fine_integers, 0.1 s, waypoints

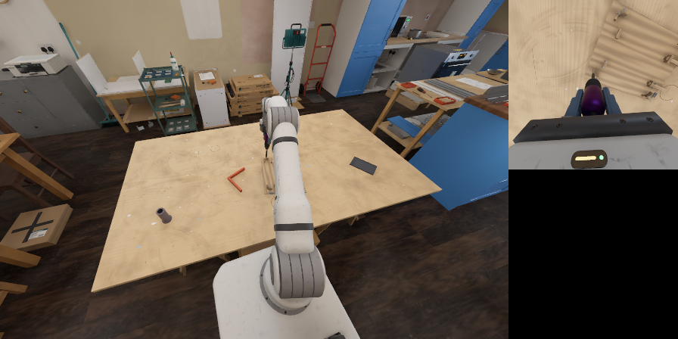R 750 -211 183, 0 -2 -100, -98 -19 0, 35. Base. Head -19 48. Camera -1 125 824, 63 -21 -74, -32 -95 0
75032,-21063,18284,24156,-19933,204,3503,0,0,0,-3237,8364

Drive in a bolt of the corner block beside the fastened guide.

75056,-21094,17953,24154,-19937,228,28,0,0,14,-3208,8364
